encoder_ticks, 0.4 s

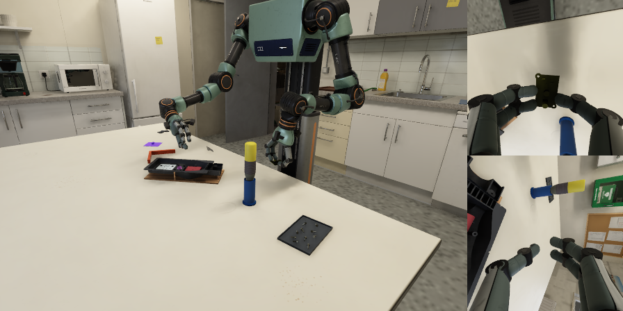R joints 30 -4 48 65 -74 -96, 594 13 927, 15 90 -41, 7 40 91, 15, tips 0 -17 145, 12 16 146, -12 15 146. L joints -17 15 114 25 -91 -91, 341 250 854, 6 -21 -98, 14 97 -20, 24, tips 0 22 129, 12 -18 131, -12 -19 131. Torso joints 834. Base. Camera 1036 856 1221, -59 -73 -35, -78 63 0
2385,2001,2594,2782,1209,953,15,0,-17,145,12,16,146,-12,15,146,1853,2219,3346,2333,1014,1012,24,0,22,129,12,-18,131,-12,-19,131,834,0,0,2048

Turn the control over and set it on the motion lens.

2386,2001,2592,2783,1209,952,16,0,-17,145,12,16,146,-12,16,146,1836,2179,3379,2354,1022,1040,21,0,21,129,12,-17,130,-12,-17,130,834,0,0,2048
